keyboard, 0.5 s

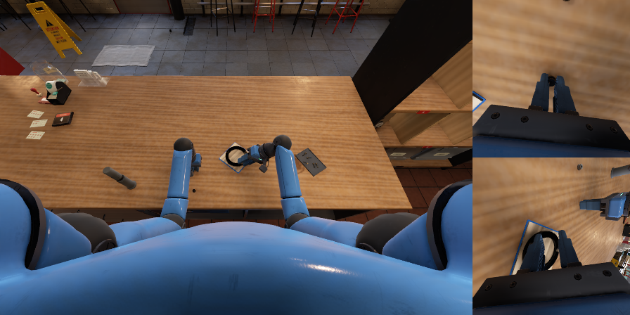R 32 747 372, -69 72 -1, -72 -69 0, 27. L -218 827 372, 0 100 0, -100 0 0, 14. Base. Head 0 62. Camera 846, 0 88 47, 100 0 0

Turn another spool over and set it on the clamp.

R> a3 r22 s32 j29 x2 L> x4
